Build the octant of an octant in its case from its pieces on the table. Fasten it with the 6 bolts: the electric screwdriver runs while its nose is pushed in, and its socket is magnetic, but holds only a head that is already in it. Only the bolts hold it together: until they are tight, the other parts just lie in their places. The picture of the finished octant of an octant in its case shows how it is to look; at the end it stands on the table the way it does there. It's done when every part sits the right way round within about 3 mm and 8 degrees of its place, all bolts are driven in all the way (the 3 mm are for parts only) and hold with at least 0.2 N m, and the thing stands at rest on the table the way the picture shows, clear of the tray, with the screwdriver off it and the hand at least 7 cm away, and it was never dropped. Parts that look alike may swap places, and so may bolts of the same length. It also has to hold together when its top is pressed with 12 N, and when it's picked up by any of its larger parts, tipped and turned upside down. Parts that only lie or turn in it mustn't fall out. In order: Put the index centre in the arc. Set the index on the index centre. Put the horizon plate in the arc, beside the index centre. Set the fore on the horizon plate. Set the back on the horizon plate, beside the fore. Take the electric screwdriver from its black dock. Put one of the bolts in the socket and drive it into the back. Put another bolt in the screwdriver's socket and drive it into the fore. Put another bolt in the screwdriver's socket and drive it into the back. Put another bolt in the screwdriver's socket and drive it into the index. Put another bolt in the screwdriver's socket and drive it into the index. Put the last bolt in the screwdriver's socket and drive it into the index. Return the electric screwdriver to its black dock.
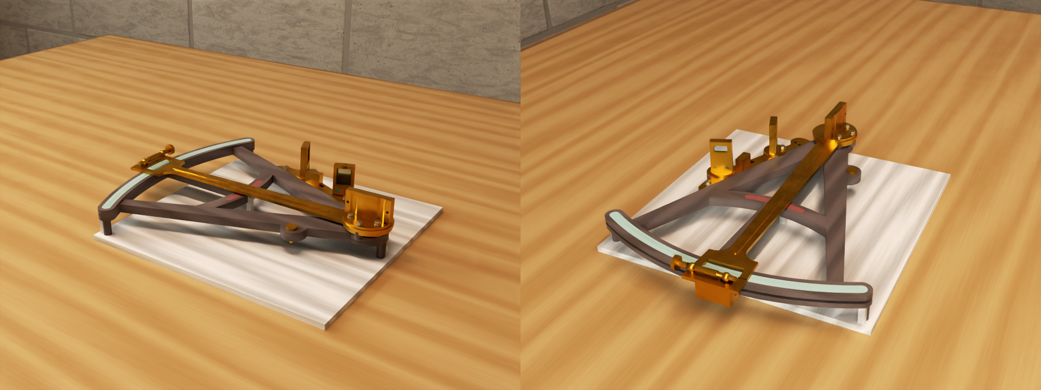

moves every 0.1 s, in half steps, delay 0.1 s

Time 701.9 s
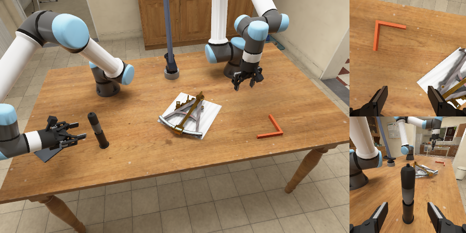C546 R386676399570535562566500425075 L570669458500600500406500465076

done
